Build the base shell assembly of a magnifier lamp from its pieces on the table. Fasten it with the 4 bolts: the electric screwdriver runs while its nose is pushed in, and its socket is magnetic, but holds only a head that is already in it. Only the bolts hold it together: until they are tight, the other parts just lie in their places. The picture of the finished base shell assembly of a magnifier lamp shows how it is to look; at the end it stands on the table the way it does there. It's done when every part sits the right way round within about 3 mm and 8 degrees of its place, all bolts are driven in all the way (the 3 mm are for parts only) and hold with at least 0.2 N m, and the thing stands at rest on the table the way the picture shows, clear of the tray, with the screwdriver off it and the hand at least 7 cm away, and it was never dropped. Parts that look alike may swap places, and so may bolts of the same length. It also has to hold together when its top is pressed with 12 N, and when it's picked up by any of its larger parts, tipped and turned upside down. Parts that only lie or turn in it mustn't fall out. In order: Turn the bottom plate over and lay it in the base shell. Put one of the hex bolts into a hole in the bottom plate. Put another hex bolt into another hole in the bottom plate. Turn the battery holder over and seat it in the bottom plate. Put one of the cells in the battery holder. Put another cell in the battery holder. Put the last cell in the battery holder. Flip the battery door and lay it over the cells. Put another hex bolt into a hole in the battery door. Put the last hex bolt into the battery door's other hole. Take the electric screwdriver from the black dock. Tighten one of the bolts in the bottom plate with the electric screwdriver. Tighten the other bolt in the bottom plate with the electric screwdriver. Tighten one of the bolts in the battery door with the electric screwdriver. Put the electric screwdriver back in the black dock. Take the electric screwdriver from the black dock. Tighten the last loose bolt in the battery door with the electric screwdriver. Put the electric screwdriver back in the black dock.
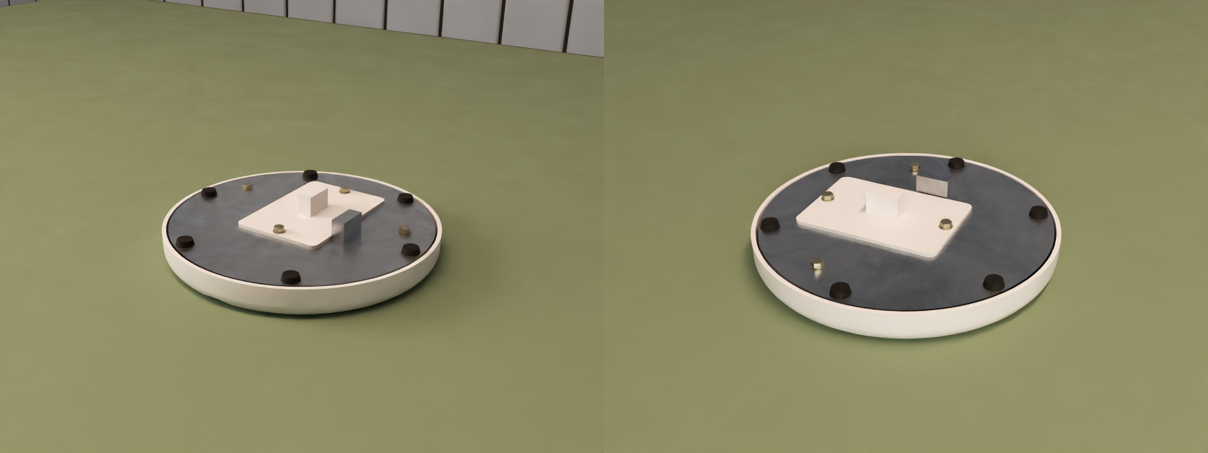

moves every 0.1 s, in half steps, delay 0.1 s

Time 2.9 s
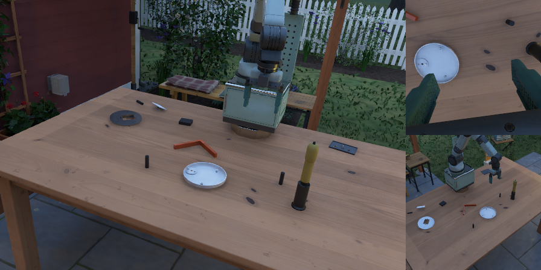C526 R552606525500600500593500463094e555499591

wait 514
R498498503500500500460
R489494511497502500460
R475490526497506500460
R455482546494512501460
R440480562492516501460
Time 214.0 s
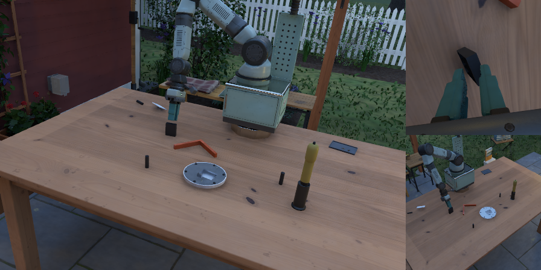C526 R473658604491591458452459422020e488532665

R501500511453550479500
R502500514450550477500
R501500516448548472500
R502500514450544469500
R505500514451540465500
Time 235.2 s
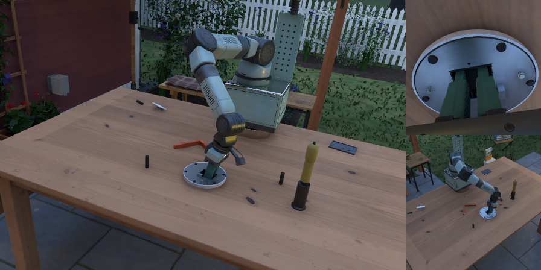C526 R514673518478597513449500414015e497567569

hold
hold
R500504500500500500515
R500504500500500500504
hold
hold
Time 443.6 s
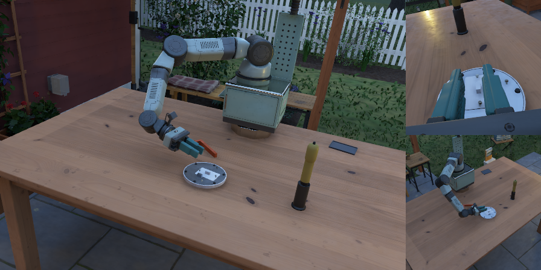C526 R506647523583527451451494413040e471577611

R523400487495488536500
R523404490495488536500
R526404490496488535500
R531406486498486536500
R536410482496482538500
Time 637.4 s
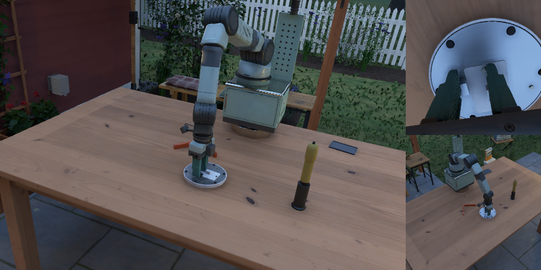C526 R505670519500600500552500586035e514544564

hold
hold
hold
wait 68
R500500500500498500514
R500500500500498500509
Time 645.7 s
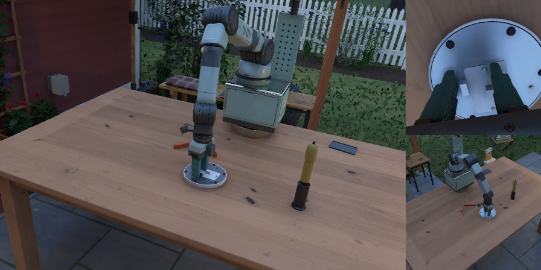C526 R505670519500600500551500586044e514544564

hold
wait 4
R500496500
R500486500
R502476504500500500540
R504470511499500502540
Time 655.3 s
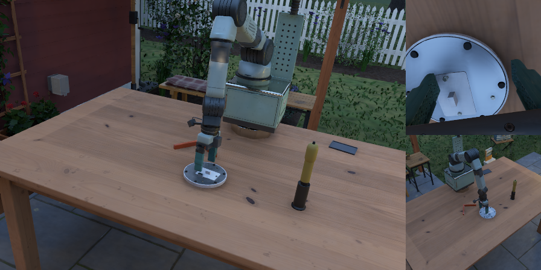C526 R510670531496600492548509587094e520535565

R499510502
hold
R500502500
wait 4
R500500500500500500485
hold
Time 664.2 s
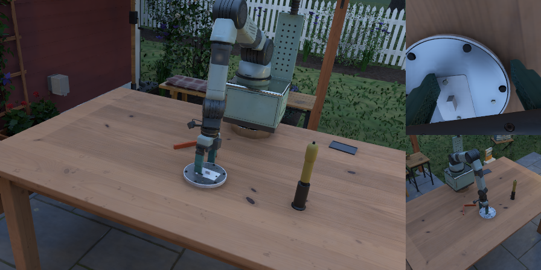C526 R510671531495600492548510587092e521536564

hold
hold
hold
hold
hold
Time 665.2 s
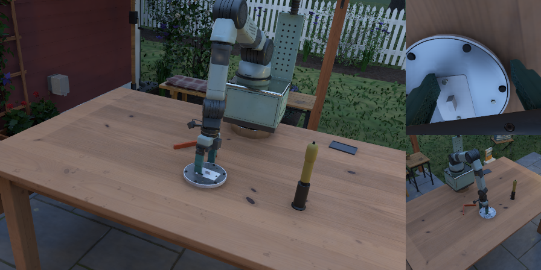C526 R510671531495600492548510587092e521536564

hold
hold
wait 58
R499496502
R499484502
R500468500500500500470
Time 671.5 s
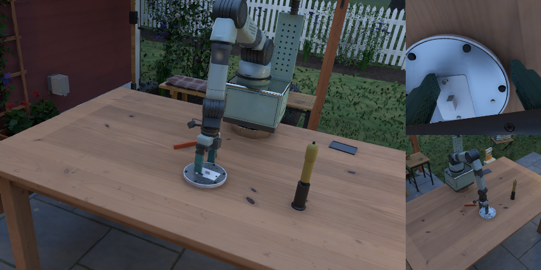C526 R510670531495600492548510587092e521535564

R504448498500498500500
R510430497500496500500
R518412493502492501500
R524400488503488502500
R527394488503486502500
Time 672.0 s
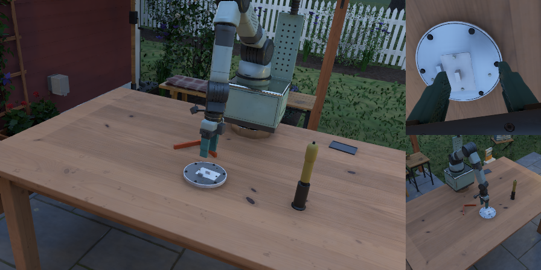C526 R513653530495600492544510589062e522524571

R527394485503486502500
R528394484503484502500
R531394483503484502500
R534400478503484502500
R544402469503484502500
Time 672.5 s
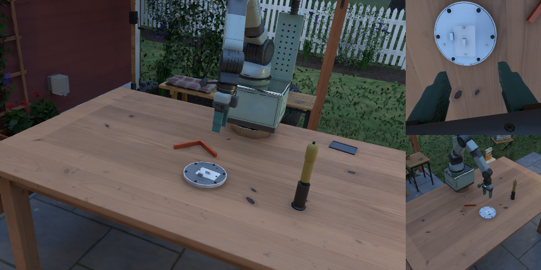C526 R520625526493600493531508595062e529509585

R557416466505484504500
R569426463504482505500
R579440457502482504500
R582456452503482502500
R589474450503484502500
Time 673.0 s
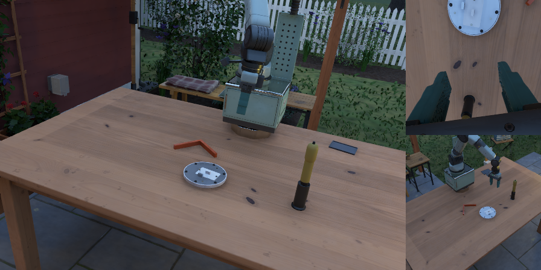C526 R539604515490599495514506599062e540504587

R596486448503484502500
R596496448503486502500
R600502446503486502500
R599504447503486502500
R593506448503484502500
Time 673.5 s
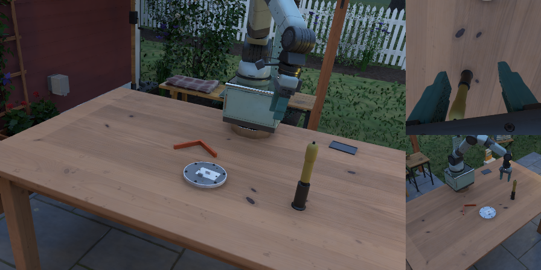C526 R563602502488599497502503600062e548509577

R594510446503484502500
R597518446503486502500
R589530450503488502500
R572540459502488501500
R544542476
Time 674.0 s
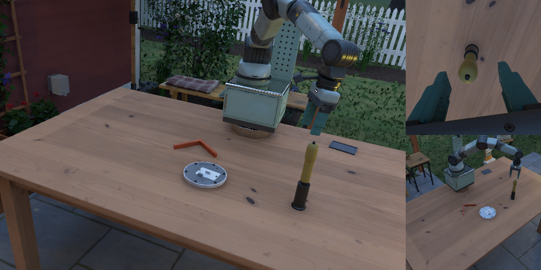C526 R588609488486599499488500599062e563527560

R520534490
R505520496
hold
hold
R500500500500498500500
R500500500
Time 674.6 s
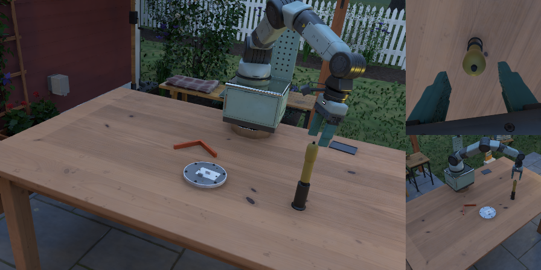C526 R591613487486599498487500599062e565530558

hold
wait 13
R500502500
R497516500
R494534501
R493550500
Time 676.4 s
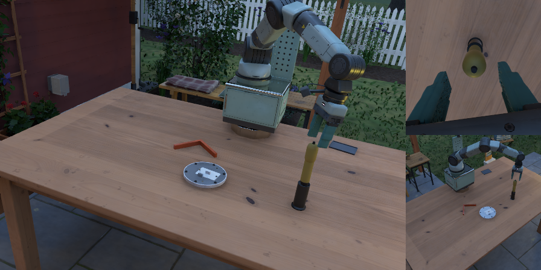C526 R590617487486599498486500599062e565531557

R491556498
R491558498
R493550500
R494546501
R494534498
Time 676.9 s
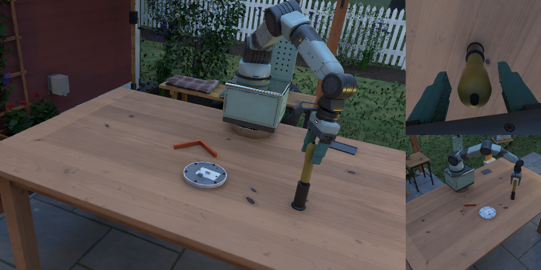C526 R589629486486599498486500599062e564536554

R496522499
hold
R500500500
hold
R500500500500500500460
R500500500500500500460
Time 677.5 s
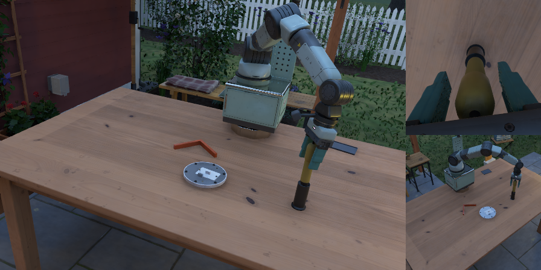C526 R588633486486599498486500599062e564538553

R500500500500500500460
R500500500500500500460
R500500500500500500465
hold
hold
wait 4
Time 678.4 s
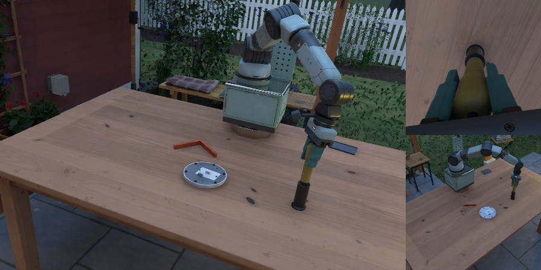C526 R588633486486599498486500599035e564538553

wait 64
R500494500
R500480500
R501458498
R502436497
R502424497
R501420498
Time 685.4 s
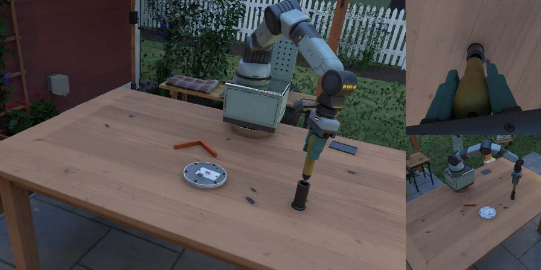C526 R588621486486599498486500599035e564533556

R498424499
R497424500
R492424504500502500500
R480428510500504500500
R458436518500508500500
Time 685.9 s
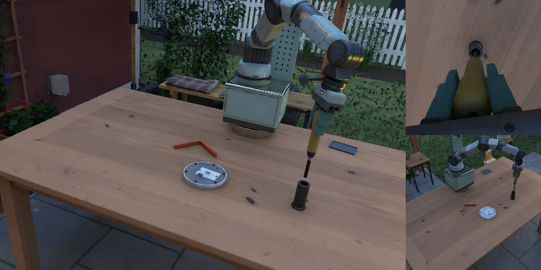C526 R586602487486599498487500599035e563525561

R434450530500510500500
R415464538500514500500
R407478542500516500500
R407486542500516500500
R403490544500516500500
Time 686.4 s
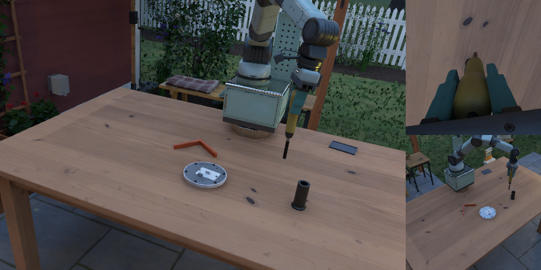C526 R565594496486599500499500600035e552513572

R399492546500516500500
R403496544502514501500
R400500544502516501500
R403508547501516498500
R405514545500516500500
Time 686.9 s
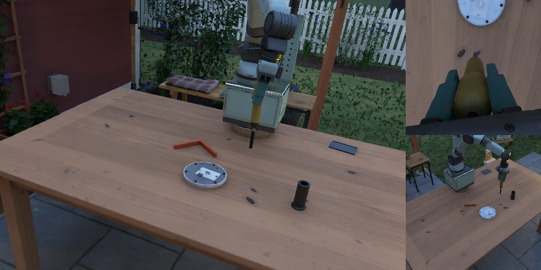C526 R539594508487599502514500599035e542506583

R407520545502516501500
R414530540502516501500
R417548539500518500500
R425566535500518500500
R437580530502516501500
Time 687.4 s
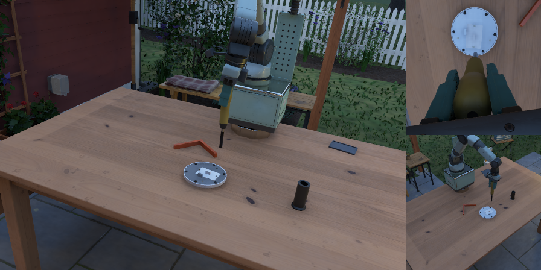C526 R517605519487599504529500596035e534506587

R447584522502514501500
R462572516500510500500
R473560512500508500500
R484544505
R494528501
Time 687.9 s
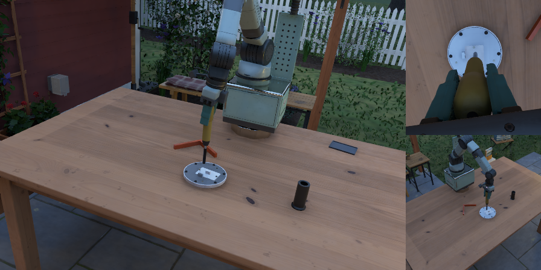C526 R507623523487599506537499593035e527513581

R500512500
hold
hold
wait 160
R497498500
R494500501
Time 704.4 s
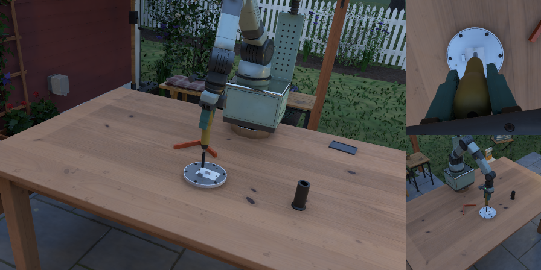C526 R507625523487599506537499593035e527514580

R492502501
R489504501
R490506503
R494506501
R497506500
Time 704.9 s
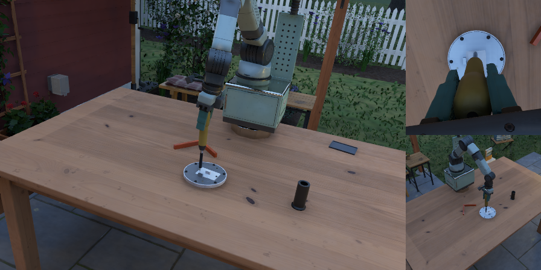C526 R504627523487599506537499593035e526515580

R500504500
R500504500
R500504500
R500504500
R500498500
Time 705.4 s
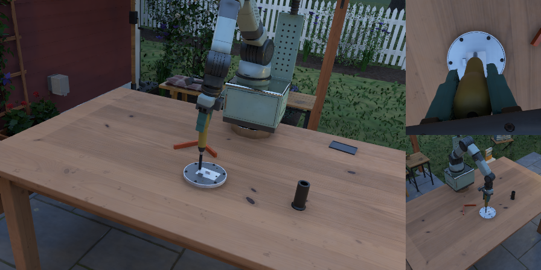C526 R504628523487599506537499593035e526515579

hold
hold
hold
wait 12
R501500498
R501506498
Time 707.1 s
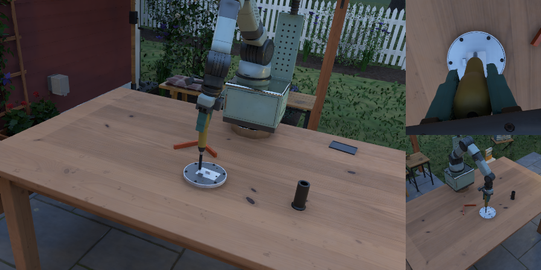C526 R504628523487599506537499593035e526515579

R500510500
R500510500
R502508501
R502508501
hold
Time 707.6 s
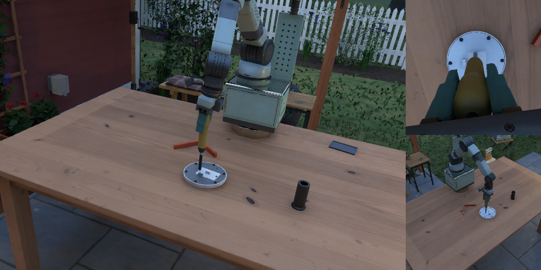C526 R505629523487599506537499593035e525516578

R500508500
hold
R500510500
hold
R502508501
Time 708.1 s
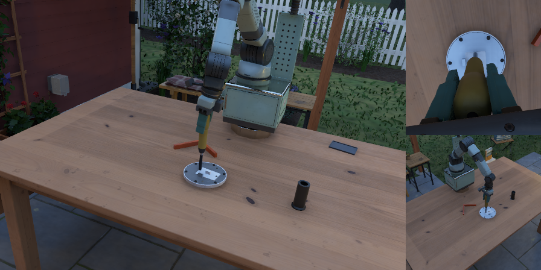C526 R505629523487599506537499593035e525516578

R502508501
R500510500
hold
hold
hold
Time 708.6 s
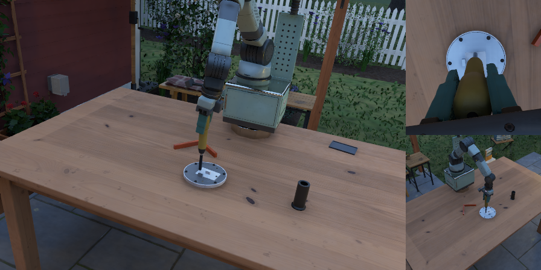C526 R505630523487599507537499593035e525516578

hold
hold
hold
hold
hold
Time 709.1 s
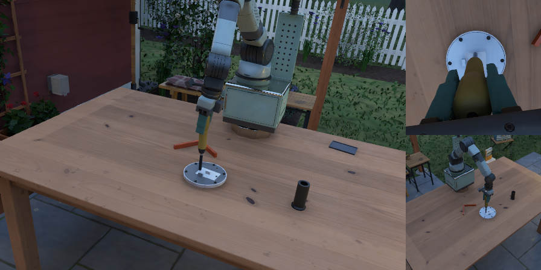C526 R505630523487599507537499593035e525516578

hold
R502508501
R502510501
hold
hold
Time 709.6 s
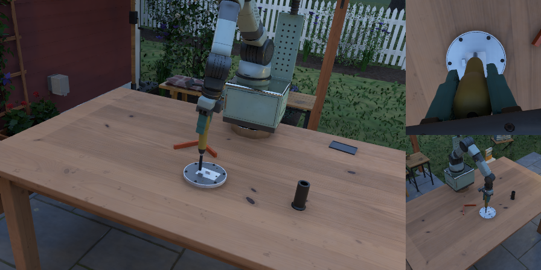C526 R505630523487599506537499593035e525516578

R500510500
hold
hold
hold
hold
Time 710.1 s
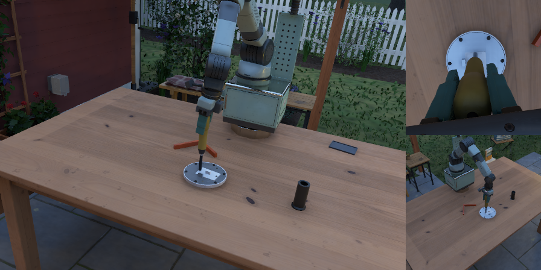C526 R505630523487599507537499593035e525516578

R502510501
hold
R500510500
hold
hold
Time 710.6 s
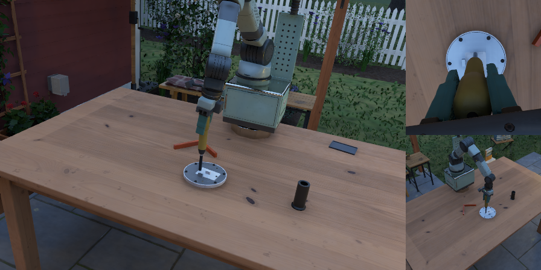C526 R505630523487599506537499593035e525516578

R502510501
hold
R502512501
hold
R500510500
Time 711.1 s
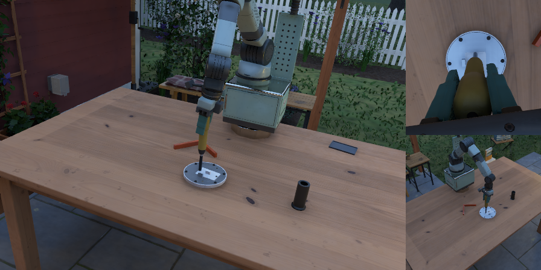C526 R505630523487599506537499593035e525516578

hold
hold
R502510501
hold
hold
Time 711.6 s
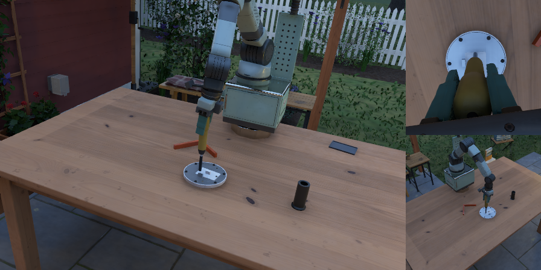C526 R505631523487599506537499593035e525517578

hold
hold
hold
R500512500
hold
